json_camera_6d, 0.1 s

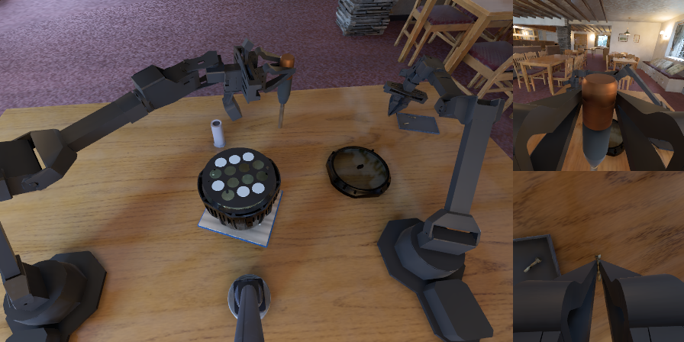R 529 -232 932, -17 61 78, -95 -31 4, 3. L 66 -218 499, 97 -16 19, 24 79 -57, 31. Head -6 54. Camera 659, 0 -59 -81
{"right": {"position": [0.529, -0.232, 0.932], "rotation": [-0.267, 0.730, -0.630, -0.949, -0.314, 0.038], "gripper": 0.003}, "left": {"position": [0.066, -0.218, 0.499], "rotation": [0.063, -0.597, -0.800, 0.239, 0.787, -0.569], "gripper": 0.031}, "head": [-0.104, 0.942]}

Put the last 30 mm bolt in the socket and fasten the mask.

{"right": {"position": [0.482, -0.229, 0.928], "rotation": [-0.282, 0.684, -0.673, -0.922, -0.388, -0.009], "gripper": 0.000}, "left": {"position": [0.066, -0.218, 0.499], "rotation": [0.065, -0.598, -0.799, 0.239, 0.786, -0.570], "gripper": 0.026}, "head": [-0.104, 0.942]}
